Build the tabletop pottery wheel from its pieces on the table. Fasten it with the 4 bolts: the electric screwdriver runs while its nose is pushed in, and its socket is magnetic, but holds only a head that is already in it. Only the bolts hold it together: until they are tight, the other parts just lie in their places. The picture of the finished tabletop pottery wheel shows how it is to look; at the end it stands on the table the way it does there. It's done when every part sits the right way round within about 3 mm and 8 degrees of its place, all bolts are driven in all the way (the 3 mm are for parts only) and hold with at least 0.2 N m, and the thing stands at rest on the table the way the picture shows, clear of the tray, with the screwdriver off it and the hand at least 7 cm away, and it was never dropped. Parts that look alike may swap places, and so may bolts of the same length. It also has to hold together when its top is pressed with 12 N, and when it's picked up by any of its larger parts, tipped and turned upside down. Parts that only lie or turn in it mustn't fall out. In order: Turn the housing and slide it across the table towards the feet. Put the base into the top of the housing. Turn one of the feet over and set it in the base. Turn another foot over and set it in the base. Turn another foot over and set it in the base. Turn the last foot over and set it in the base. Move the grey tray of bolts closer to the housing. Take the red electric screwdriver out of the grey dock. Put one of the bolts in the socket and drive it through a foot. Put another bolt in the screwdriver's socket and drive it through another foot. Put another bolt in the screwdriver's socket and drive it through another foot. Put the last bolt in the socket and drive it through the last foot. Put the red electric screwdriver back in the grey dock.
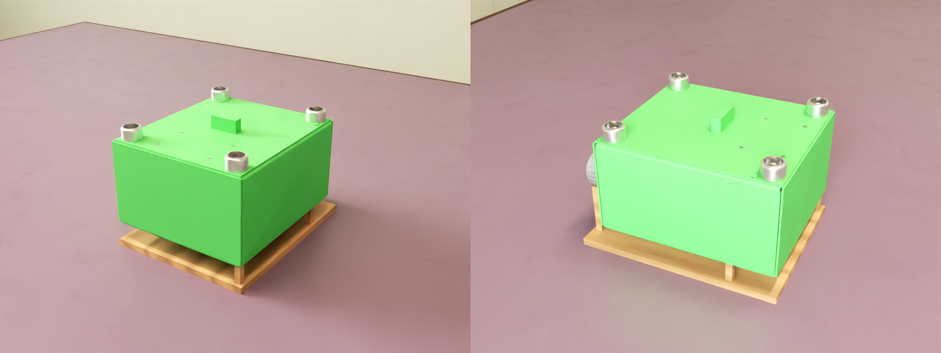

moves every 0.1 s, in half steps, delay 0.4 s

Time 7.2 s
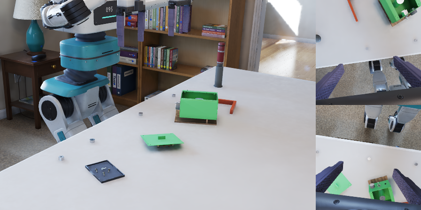C519 R472570649502600498554500584128e430534596 L525571709500600503449502414128e531533777

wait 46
B503500500
B512500500
B519500500
B518500500
hold
hold
hold
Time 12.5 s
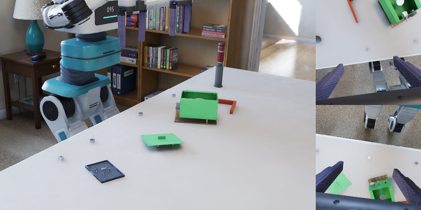C519 R476570647502600498554500584128e433534594 L529571707500600503449502414128e535533775

hold
hold
hold
hold
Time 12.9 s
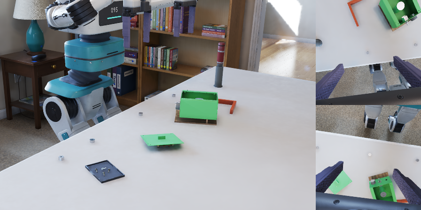C519 R478570646502600498554500584128e435534593 L531571706500600503449502414128e537533773

hold
hold
hold
hold
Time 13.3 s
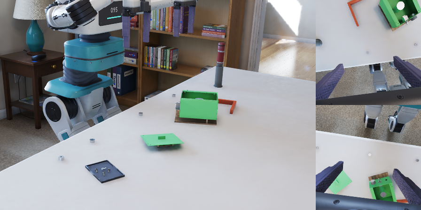C519 R478570646502600498554500584128e435534593 L531571706500600503449502414128e537533774

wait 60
R502504496500504500460 L502504496500500500460
R505512487500512500460e483488494 L503510486500498500460e499488496
R509522475499526499460e469476491 L508518470500494500460e497476489
R514532459496542498460e459470489 L510528452500490500500e495474474
R520546445496556498460e459480489 L513540438500488500500e495474460
R526558434496568496460 L517548428499486499460
R529564429496574496460 L520554423499484499460
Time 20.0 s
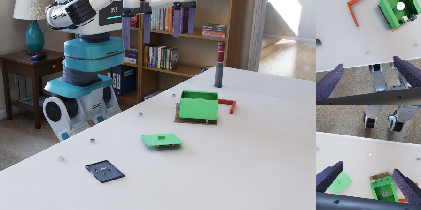C519 R478572644501600498560501580112e432531592 L532573704500600503450502413128e537531772

R533566427496576496460 L522560418499484499500
R534566429496576493475e489522491 L520560417499484499500e499518429
R533562427495576491500 L519558418497484500500
R532562426495576491500 L518558420497484500500
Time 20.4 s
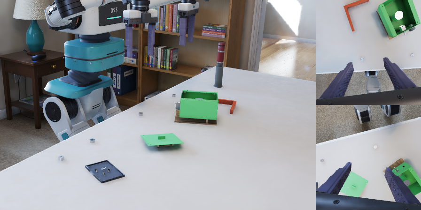C519 R482582634501600495586502551076e426530590 L534581692499600503457503410067e536528764

R532566426495576491500 L522562421499484499500
R532566426496576490500 L522562418499484499500
R531568429496576490500 L518562417499484499500
R531570429495576489500 L516556421497486497500
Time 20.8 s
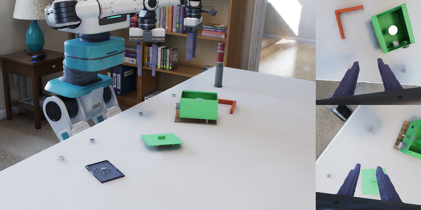C519 R490596618501600491600499494030e424535587 L539593674498600503469503405048e536532748

R531570429496574487500 L516550435497488497500
R528564434496570487500 L512540452499490499500
R527554444496562487500 L506530466
R524542455496550490500 L503518480499498499500
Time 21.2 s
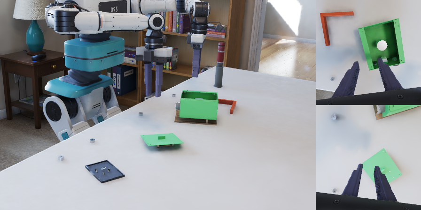C519 R498613601500599488574492433030e425544587 L543609654498600504482503402048e528541725

R515526469499534493500 L502508493
R508514482499520496500
hold
hold
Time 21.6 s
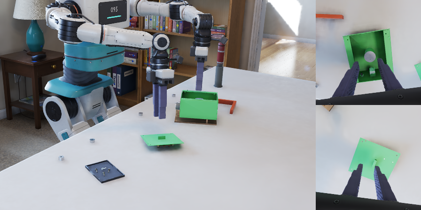C519 R504627587501599485531485406030e429551588 L545617645498600503488503401048e522546715

hold
hold
hold
hold
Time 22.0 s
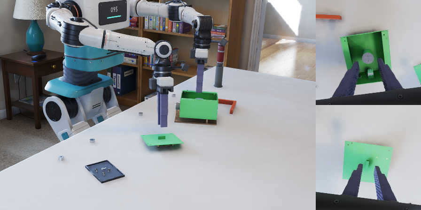C519 R506630583501599484518484403030e430552589 L545617644499600503489503401048e522546715

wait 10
L500504500
L500510500
L501518501
L501524501499498501500
L503530500
L503536500500500500500
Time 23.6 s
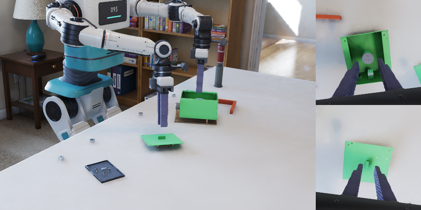C519 R506630583501599484518484403030e429552589 L545617644499600503489502401048e522546715

L500538500
L499538501
L500534500
L501528499
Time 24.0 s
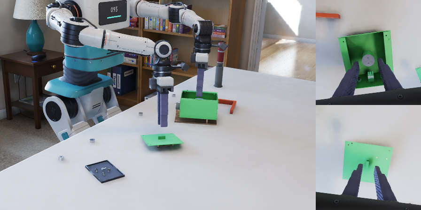C519 R506630583501599484518484403030e430552589 L546624645498600502489502401048e522550715

L501522499
L500514500
L500506500
hold
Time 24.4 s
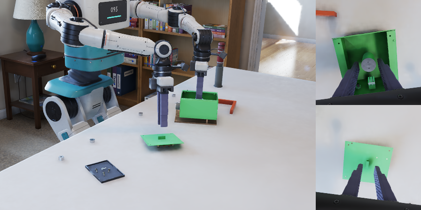C519 R506630583501599484518484403030e430552589 L546631645498600502489502401048e522553715

L500500500500500500460
L500500500500500500460
L500500500500500500460
L500500500500500500462
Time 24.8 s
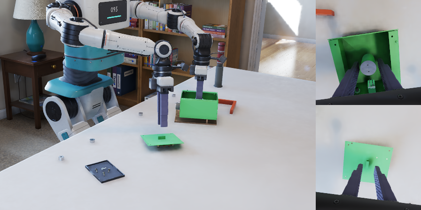C519 R506630583501599484518484403030e430552589 L546634645498600502489502401048e521555714

hold
hold
hold
hold
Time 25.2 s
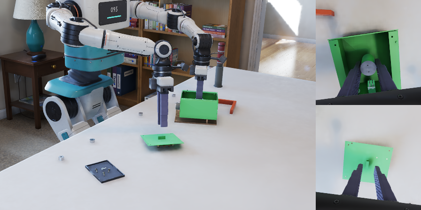C519 R506630583501599484518484403030e430552589 L546634645498600502489502401036e521555714

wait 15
L500498500
L499494501500498500500
L494488506500490500500
L484482512500476500500
L474476516500458500500
L461474520500442500500
L453470529499430501500
L447478537499422501500
L450486537499420501500
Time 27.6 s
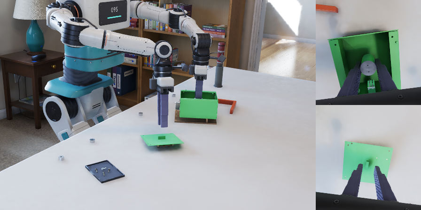C519 R506630583501599484518484403030e430552589 L544634647498600502503503400036e525553719

L451496533500426503500
L460502527500440503500e511494520
L474504522500458503500
L486502514500474500500
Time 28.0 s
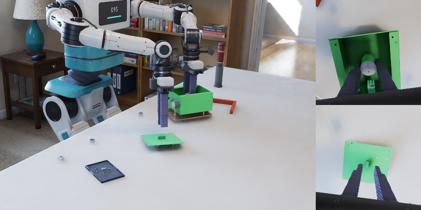C519 R506630583501599484518484403030e429552589 L534631653498600501549501413036e529551726

L493500507500488500500
L496500501
hold
hold
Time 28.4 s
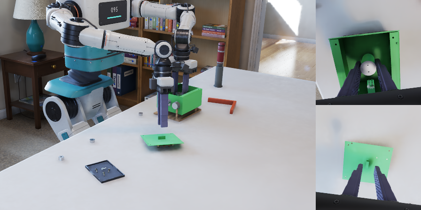C519 R506630583501599484518484403030e429552589 L524633660497600500584502446036e532550732

hold
hold
hold
hold
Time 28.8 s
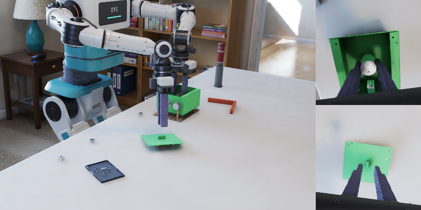C519 R506630583501599484518484403030e430552589 L524634661497600499586502449036e532551732

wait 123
L499504499500500500514
L499504499500500500512
hold
hold
hold
R500500500
R500502500 L500500503
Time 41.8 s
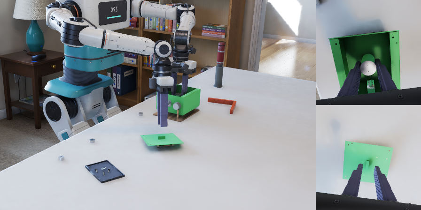C519 R506630583501599484518484403030e429552589 L524634661497600499586502449036e532551732

R500508500 L499494501
R499514499 L500482500
R496520496 L500470500
R497528494 L501460501
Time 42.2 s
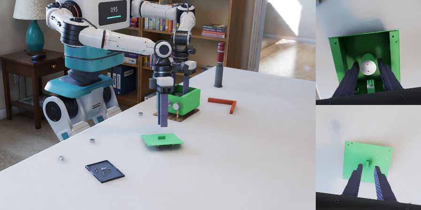C519 R506630583501599484518484403030e429552589 L524634661497600499586502449048e532551732

R499534496 L503454500
R500534497500498497500 L503450503
R500528497 L500448508
R500518497 L498454521
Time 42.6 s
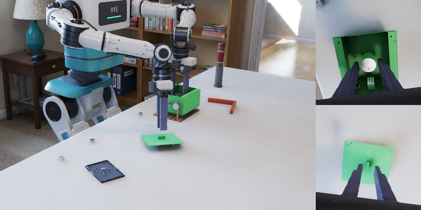C519 R506635582501599484518484403030e430554589 L524628661497600499586502449048e533548733

R500510500 L499468542
R501506499 L497482564
L495492579
L494498592501500501486e516490584
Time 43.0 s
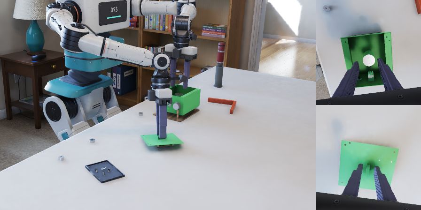C519 R506640582502599484519484403030e429556589 L524618662497600499586502449048e533544734

L492504599
L492510596
L495522590
L497538583503500500500
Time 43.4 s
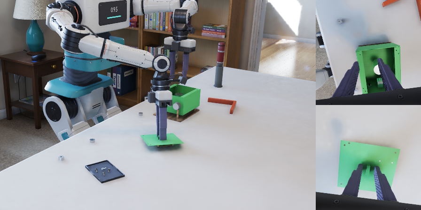C519 R506642582502599484519484403030e430557589 L523615677497600499586502449048e537541747

L498556576
L498564568
L497566555
L499556540
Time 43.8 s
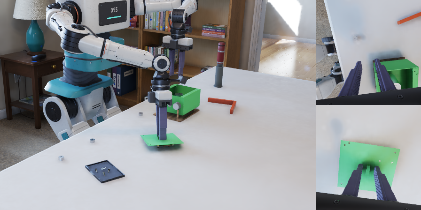C519 R506642582502599484519484403030e430557589 L522619700498600499586502449034e538542771

L499540525e495510518
L502524514
L501510507
hold
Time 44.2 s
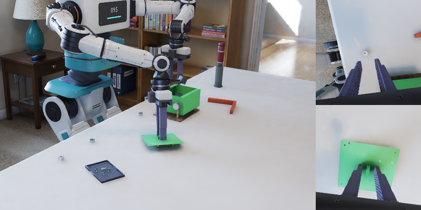C519 R506642582502599484519484403030e429557589 L522633712497600500586502449034e537549782

hold
R500498500500500500470
hold
hold
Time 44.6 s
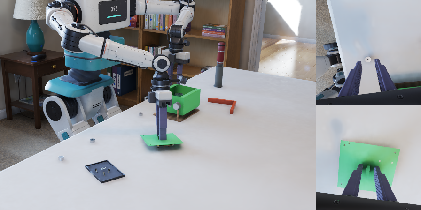C519 R506642582502599484519484403030e430557589 L522636714497600500586502449034e536549784

hold
hold
hold
hold
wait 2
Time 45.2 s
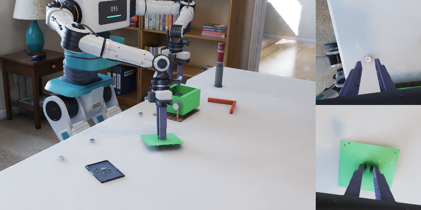C519 R506642582502599484519484403007e430557589 L522636714497600500586502449034e536549784

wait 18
R500496500
R499490501
R500476506501496501500
R501464510500490503500 L500500500
R505452520500478503500
R509446530500466506500
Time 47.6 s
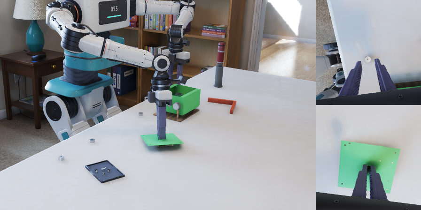C519 R505641582502599484519484403008e429556589 L522636714497600500586502449034e536549784

R513442540501454510500
R517442553503442511500
R517440558501438510500
R517436558503436509500
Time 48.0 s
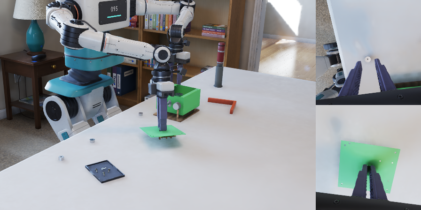C519 R506631586502599485535485408008e430552589 L522636714497600500586502449034e536549784

R518442560504436510500
R518456563503436509500
R521468568503436509500
R522474576504436507500
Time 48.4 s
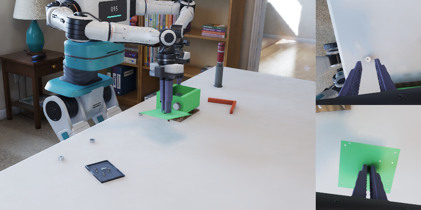C519 R509618598501599487574490434008e434546591 L522636714497600500586502449034e536549784

R525484581503438506500
R523494583503436506500
R525498581504436504500
R525498581504436504500
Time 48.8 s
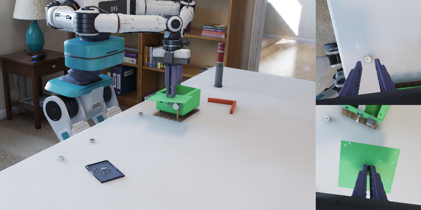C519 R513610613501599490597497478008e442543595 L522636714497600500586502449034e536549784

R525496584504436504500
R525494587506436503500
R522498584504438502500
R522502578504440502500
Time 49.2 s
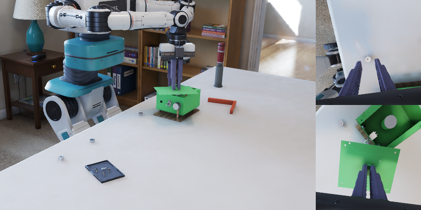C519 R518609628501600492598500521008e448543600 L522636714497600500586502449034e536549784

R522508567504448502500
R519514551503460500500
R512516533503474500500
R505516517501486499500
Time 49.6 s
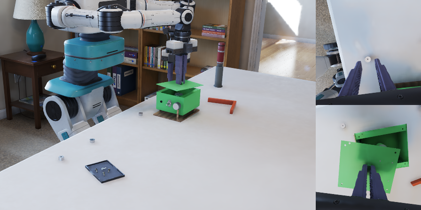C519 R523609646502600496576501565008e458543609 L522636714497600500586502449034e536549783

R501512507500494500500
R499504501500498500500
R500498500
hold
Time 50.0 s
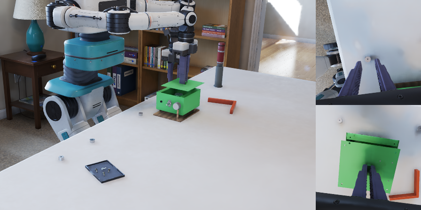C519 R527613656502600499555500583008e464546617 L522636714497600500586502449034e536549784

hold
hold
hold
hold
hold
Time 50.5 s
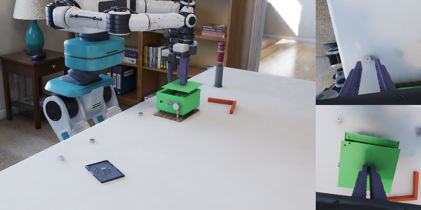C519 R527613656502600499555500584008e464546617 L522636714497600500586502449034e536549784

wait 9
R499500501
R497500503
R493502504
R490502507500502500500
R489504505
R487506507500502503500
R490508507
R493510507500502500500
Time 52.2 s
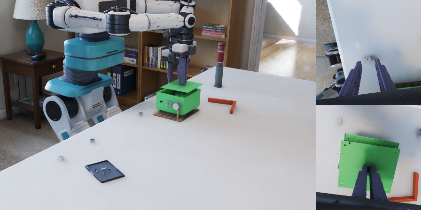C519 R526614657502600499555500584008e464546617 L522636714497600500586502449034e536549784

R496510504
R499510501
R501508501
R501504501
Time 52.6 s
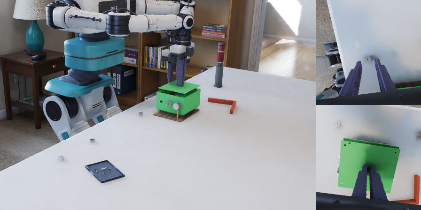C519 R523616659501600498556501583008e463547616 L522636714497600500586502449034e536549784

R499502501
hold
R497500500
R497500500
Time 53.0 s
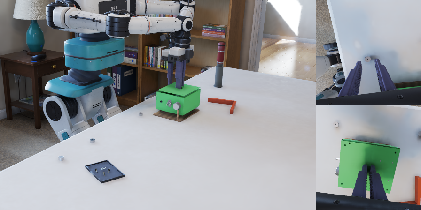C519 R523618659501600499556501583008e463548616 L522636714497600500586502449034e536549784

R497502500
hold
R500500500
hold
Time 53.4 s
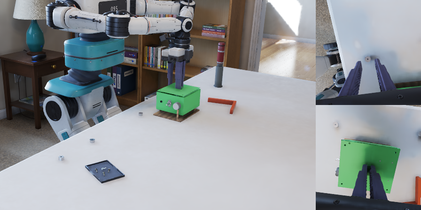C519 R523618659501600499557501583008e463549616 L522636714497600500586502449034e536549784

R500500500
hold
R500502500
hold
R499504499
R499504499
R500504500
hold
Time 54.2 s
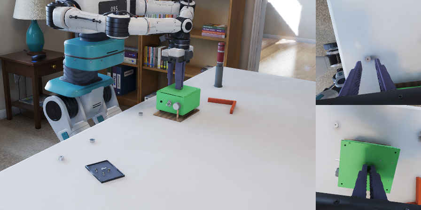C519 R523619659501600498557501582008e463549616 L522636714497600500586502449034e536549784

hold
hold
hold
hold
